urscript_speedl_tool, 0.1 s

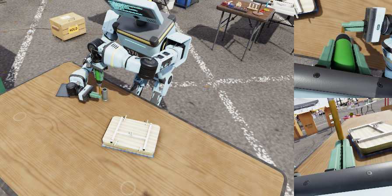R -239 969 1118, 94 -6 -34, -34 1 -94, 3. L -233 817 1114, 0 100 1, -82 0 57, 33. Base. Camera 1094, 5 65 76, 100 -7 0

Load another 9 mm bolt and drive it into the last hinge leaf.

speedl(in_tool([0.004, 0.004, -0.010, 0.00, -0.19, -0.02]), a=5) # right
rq_move(241) # right
speedl(in_tool([0.000, 0.000, 0.013, 0.00, 0.00, 0.00]), a=5) # left
rq_move(202) # left
set_base([0.000, 0.000, 0.00])
